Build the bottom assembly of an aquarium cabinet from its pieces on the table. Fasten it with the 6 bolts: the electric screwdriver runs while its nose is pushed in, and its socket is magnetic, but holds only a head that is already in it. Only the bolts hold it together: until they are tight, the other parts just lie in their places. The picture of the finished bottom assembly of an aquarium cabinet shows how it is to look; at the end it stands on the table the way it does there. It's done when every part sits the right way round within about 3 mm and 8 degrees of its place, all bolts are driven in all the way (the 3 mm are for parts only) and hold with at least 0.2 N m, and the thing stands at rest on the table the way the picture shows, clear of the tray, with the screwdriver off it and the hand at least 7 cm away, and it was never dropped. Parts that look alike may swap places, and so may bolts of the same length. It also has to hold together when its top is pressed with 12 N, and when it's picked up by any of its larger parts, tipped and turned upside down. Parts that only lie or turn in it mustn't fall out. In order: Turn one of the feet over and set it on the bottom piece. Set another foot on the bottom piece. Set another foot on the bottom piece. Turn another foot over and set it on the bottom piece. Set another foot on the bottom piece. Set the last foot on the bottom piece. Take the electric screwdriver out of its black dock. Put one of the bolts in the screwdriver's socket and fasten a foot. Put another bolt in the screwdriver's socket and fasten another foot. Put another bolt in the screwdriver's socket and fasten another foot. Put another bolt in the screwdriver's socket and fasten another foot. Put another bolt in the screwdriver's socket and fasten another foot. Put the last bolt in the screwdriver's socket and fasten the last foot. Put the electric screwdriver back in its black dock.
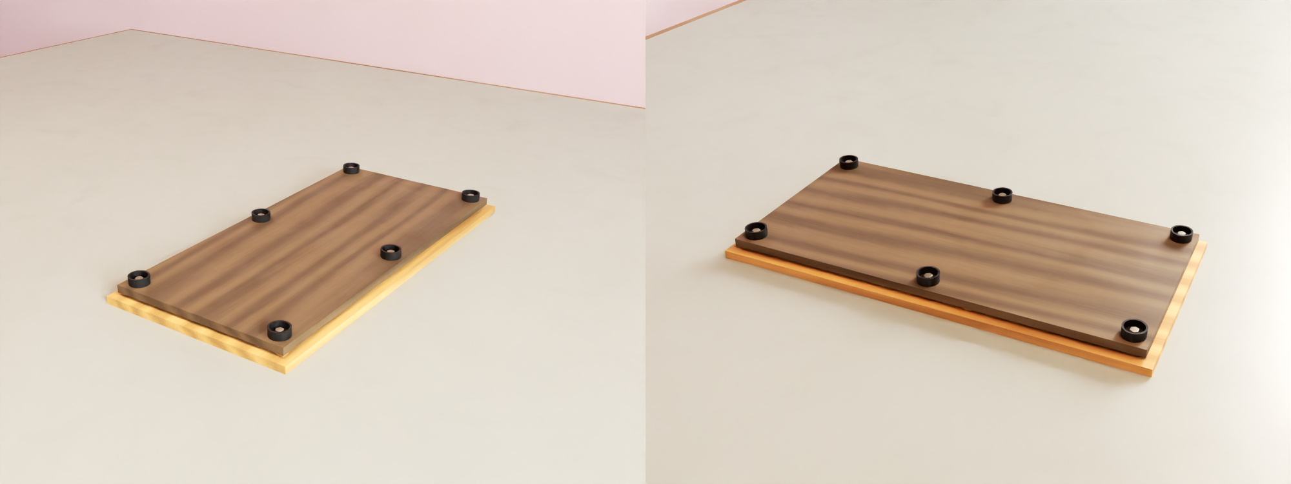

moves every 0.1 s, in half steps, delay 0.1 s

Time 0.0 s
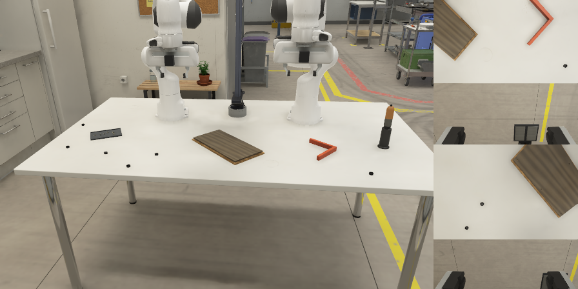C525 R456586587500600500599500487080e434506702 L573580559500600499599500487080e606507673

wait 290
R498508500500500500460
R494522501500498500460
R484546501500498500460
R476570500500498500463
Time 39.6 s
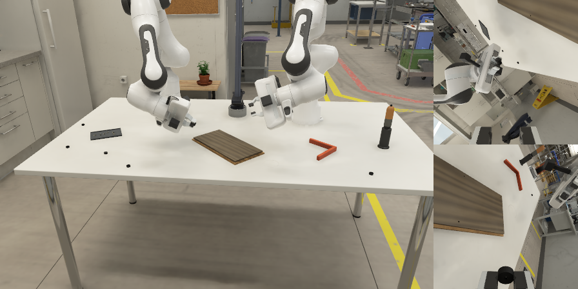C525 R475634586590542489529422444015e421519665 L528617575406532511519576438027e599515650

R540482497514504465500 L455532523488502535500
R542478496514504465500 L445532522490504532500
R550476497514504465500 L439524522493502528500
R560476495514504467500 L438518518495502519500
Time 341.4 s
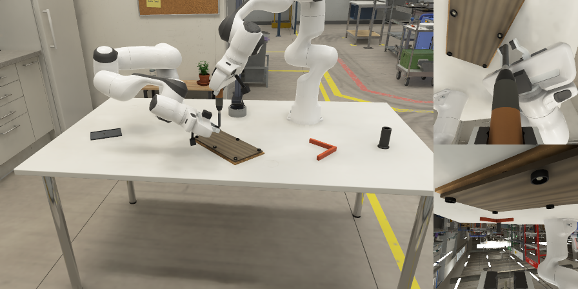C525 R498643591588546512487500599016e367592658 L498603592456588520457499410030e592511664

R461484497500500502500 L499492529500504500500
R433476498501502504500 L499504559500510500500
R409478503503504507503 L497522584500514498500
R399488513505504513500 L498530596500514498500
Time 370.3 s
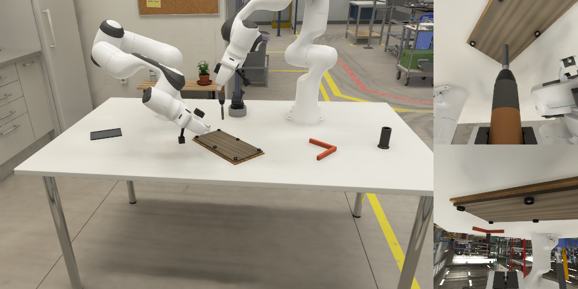C525 R487642589581557517476505597002e372565657 L500606618457590509479499402030e599506683

R549506509508512486500 L507464429498464502500
R565502510503506493500 L507464428499464504500
R552500509 L505464430499466504500
R529500503 L502472433499468506500
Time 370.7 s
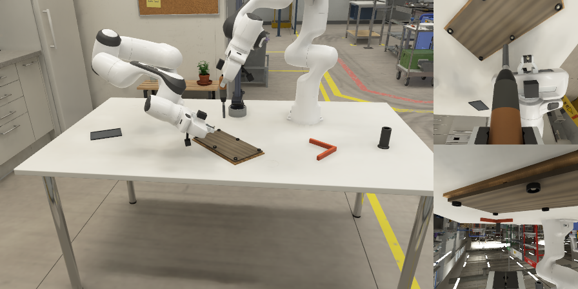C525 R494643591588546512486500599002e371573655 L502598603455589497506499400030e599507681

R513500502 L489488443499472506500
L482506457501480504500
L479514477
L486514492498498500500
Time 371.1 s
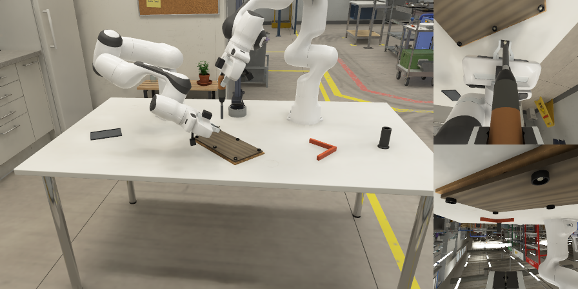C525 R498643591588546512487500599002e373573653 L500595590454588488526500403030e597507675

R500500500
hold
hold
hold
hold
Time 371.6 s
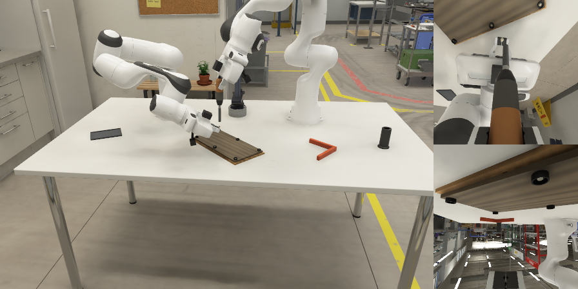C525 R498643591588546512487500599002e373573653 L498597589454588487527499404030e595508673

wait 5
L500500500
L500502502500502500500
L499508504500506500500
L499512506500508500500
L499516508500510500500
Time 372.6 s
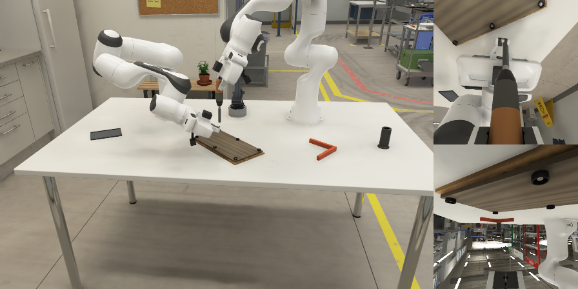C525 R498643591588546512487500599002e373573653 L498599590453588488523499403030e595508672

L499514506500508500500
L499510504
L500506502
L500504500500502500500
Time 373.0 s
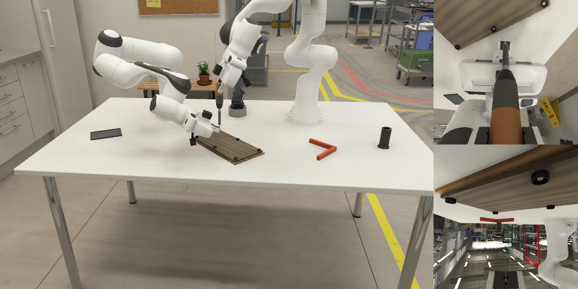C525 R498643591588546512487500599002e373573653 L498601591453588490520499402030e594508671

L500504500
L502504500
L500504500
L498502502
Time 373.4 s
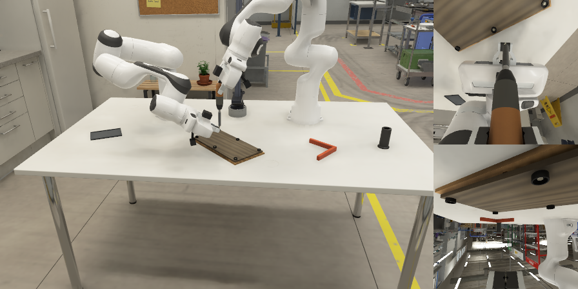C525 R498643591588546512487500599002e373573653 L498603591453588490519499402030e594509671

hold
L498498498
L499500494
L501500494
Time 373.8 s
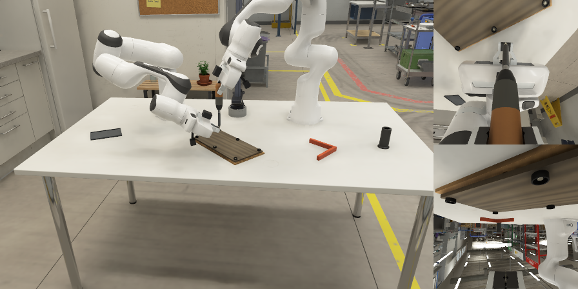C525 R498643591588546512487500599002e373573653 L498603591453588490519499402030e594509671

L504500497
L504500501
L505500503
L505500503
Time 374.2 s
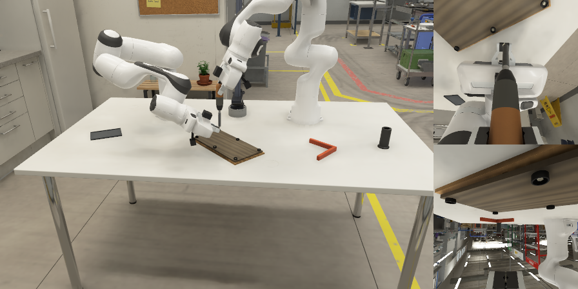C525 R498643591588546512487500599002e373573653 L498603591453588490519499402030e594509670

L501500504
L499500504
L496500503
L498502498
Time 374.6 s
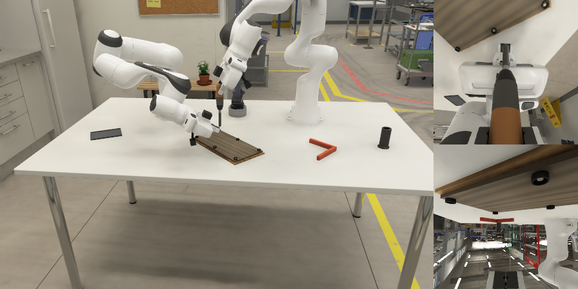C525 R498643591588546512487500599002e373573653 L498603591453588490519499402030e594509671

hold
R500498500
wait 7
L502500498
L501498496
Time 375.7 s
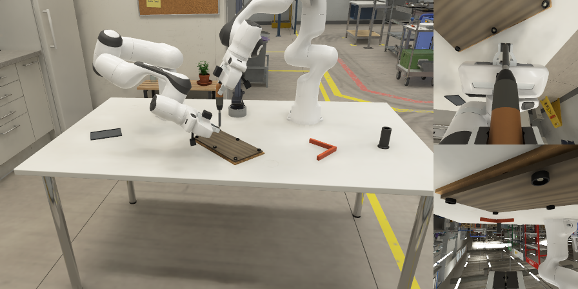C525 R498643591588546512487500599002e373573653 L498603591453588491519500402030e594509671

L502498500
hold
L501500504
L499500504
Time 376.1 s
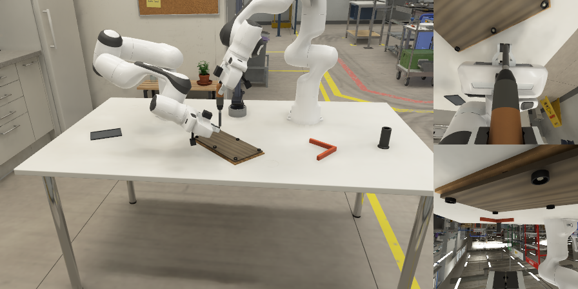C525 R498643591588546512487500599002e373573653 L499603591453588490519499402030e594509671

L496500503
L494500501
L496500499
L497500496
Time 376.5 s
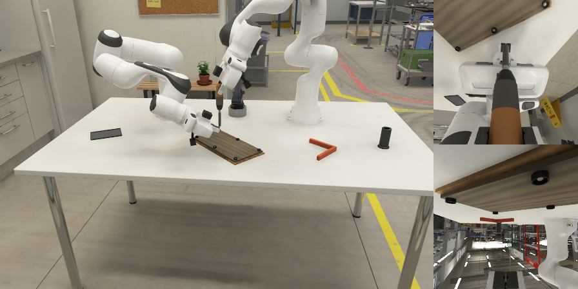C525 R498643591588546512487500599002e373573653 L498603591453588490519499402030e594509671

L499500494
L501498496500498502500
L502496500500494502500
L502498502498490500500
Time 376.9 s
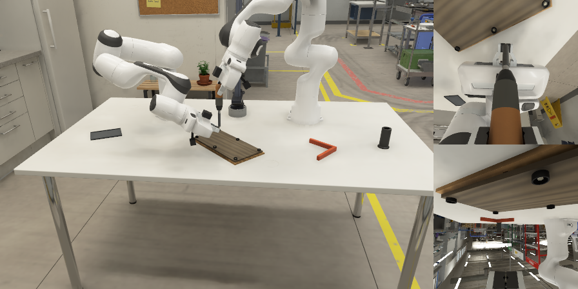C525 R498643591588546512487500599002e373573653 L498603591453588491519500402030e594509670

L500498502498488500500
L500498500500490500500
L500498500500506500500
L500498500500520500500
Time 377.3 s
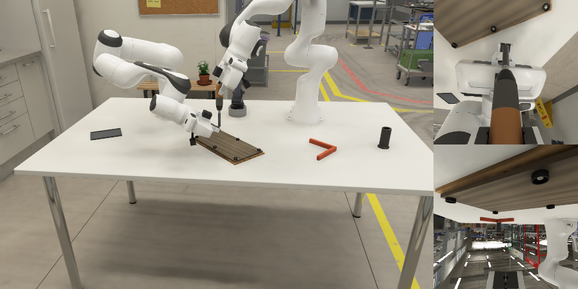C525 R498643591588546512487500599002e373573653 L498603591454588487527500404030e594509671

L502498500500524500500
L502498500500520500500
L500498500500506500500
L502498500500492500500
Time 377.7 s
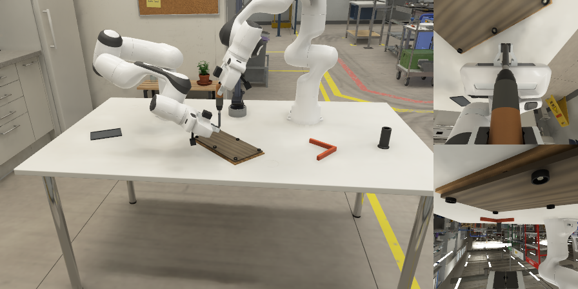C525 R498643591588546512487500599001e373573653 L498603591452588494511500401030e594509670

L502498500500488500500
L500500500500490498500
L500500500500494498500
hold
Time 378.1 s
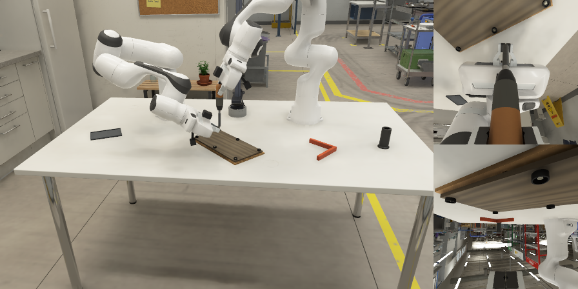C525 R498643591588546512487500599001e373573653 L498603591453588491518500402030e594509670

hold
hold
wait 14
R500500500500500500514
hold
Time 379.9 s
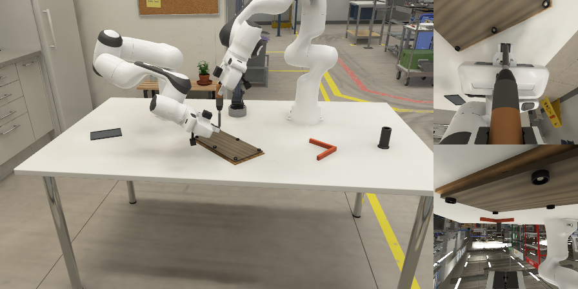C525 R498643591588546512487500599002e373573653 L498603591452588491519500402030e594509670

hold
hold
R492496499 L497496505
R477490498 L490490512
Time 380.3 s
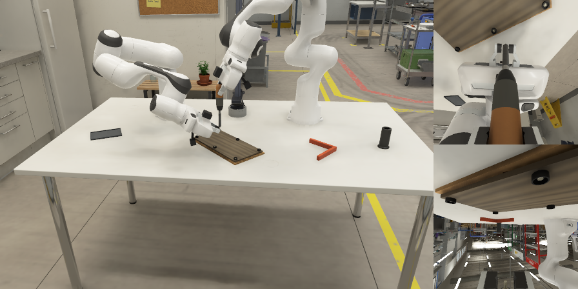C525 R498643591588546512487500599016e373573653 L498603591453588491519500402030e594509670

R453482490503502506500 L477496529500498500500
R428478483506504513500 L461514550500494500500
R412482478510508521492 L448532569498494500500
R414494475511512528500 L441540576498494500500
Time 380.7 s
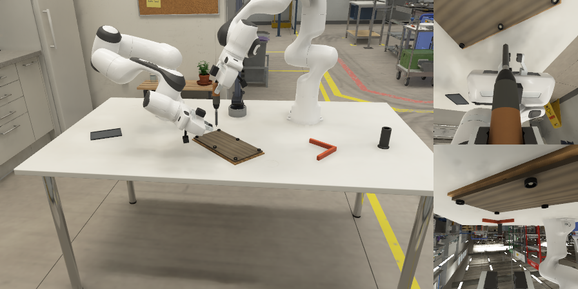C525 R489640589586550511488497599016e370568658 L493604597453588490521500402030e593509671

R422500476512512532500 L441540576500494500500
R427502477514512532500 L441540578500494500500
R427504477512514532500 L443538578500494500500
R427504481510516533500 L445538573500494502500
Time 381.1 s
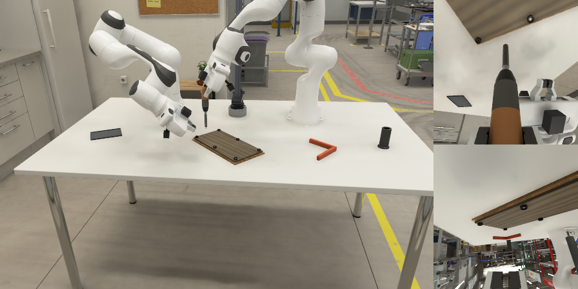C525 R472639584574566509499487599005e373552664 L481612613454588487526499403030e587511669

R426504483511518535500 L454540559500496502500
R424504486510518533500 L469544540500498502500
R426502487508518533500 L485542519
R425504490508518533500 L495534507500500500500
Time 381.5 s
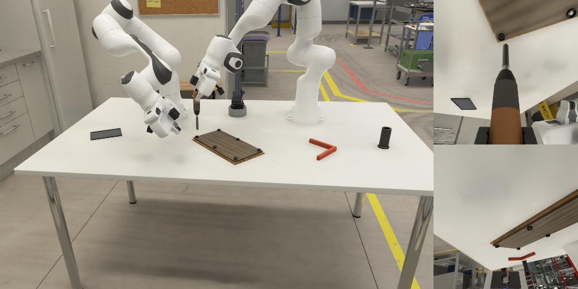C525 R456640580558581507516480597005e381538667 L471621626454588485530500405030e579514667

R427504491506518533500 L498520502
R426506494504520532500 L500508500
R426504497504520532500
R427504499502520532500
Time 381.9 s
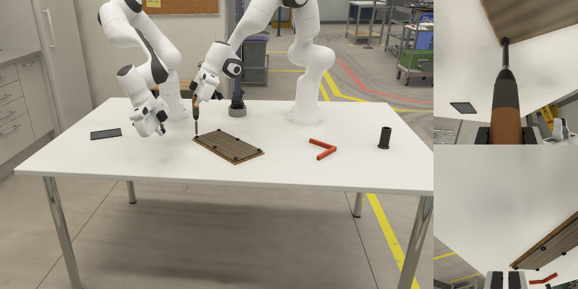C525 R440641579538592504535481592005e391528670 L471627627454588485530500405030e575516665

R425504502502522532500
R425504504502522532500
R430504505500520531500
R438504505499516529500
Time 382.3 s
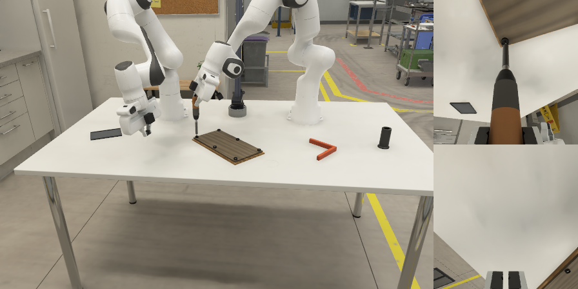C525 R424642579517599502552490585005e400522671 L471626627454588485530500405030e575516665

R452504505500514522500
R470502502501510514500
R484500501499504508500
hold
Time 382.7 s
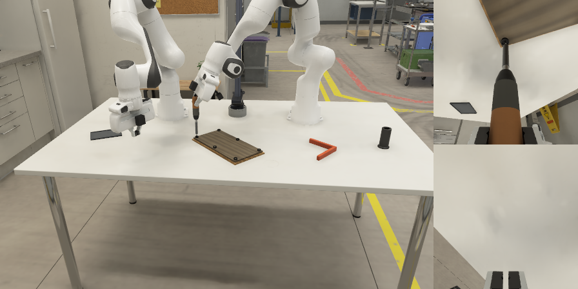C525 R413643580502600501562499578005e405520671 L471626627454588485530500405030e575516665

hold
hold
hold
hold
hold
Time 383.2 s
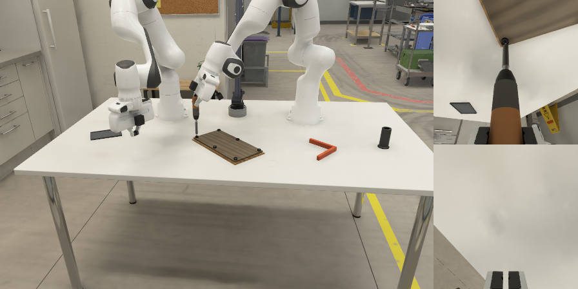C525 R413643580500600500562500578005e405519672 L471626627454588485530500405030e575516665

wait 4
L500500500
L500504502
L501506504
L502506502
L502504500
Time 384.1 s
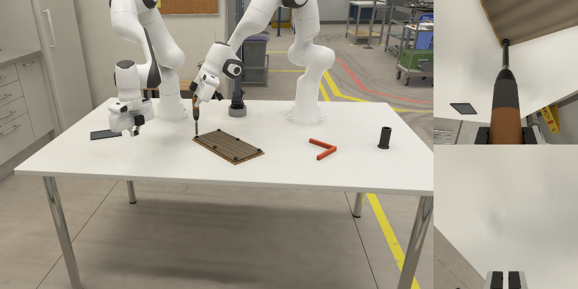C525 R413643580500600500562500578005e405519672 L471627627454588485530500404030e575516665

hold
L500502500
hold
hold
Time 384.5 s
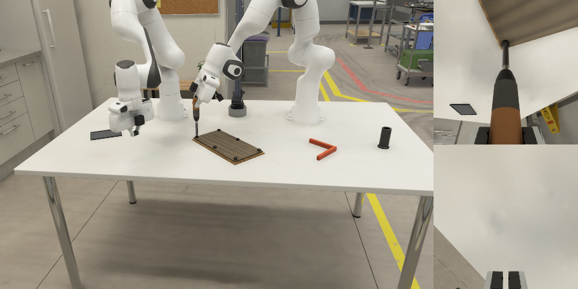C525 R413643580500600500562500578005e405519672 L471628627454588485530500405030e574517665

L500500500
hold
hold
L500500500
hold
